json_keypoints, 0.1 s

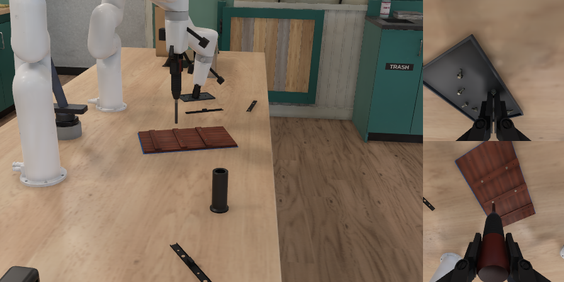R 380 42 253, -1 1 -100, -14 -99 -1, 34. L 391 508 30, -20 4 -98, -2 -100 -4, 2. Camera 629 -1479 593, -8 93 -37, 100 9 2
{"right": {"points": [381.4, 40.6, 372.7, 383.8, 69.0, 252.9, 376.4, 15.1, 252.4]}, "left": {"points": [415.1, 503.4, 147.7, 390.5, 497.5, 29.9, 391.0, 519.3, 30.7]}}

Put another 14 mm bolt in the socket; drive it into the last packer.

{"right": {"points": [381.4, 40.6, 373.8, 381.5, 51.9, 253.9, 378.8, 32.1, 253.7]}, "left": {"points": [415.1, 503.3, 148.2, 390.5, 498.4, 30.5, 390.8, 518.3, 31.2]}}
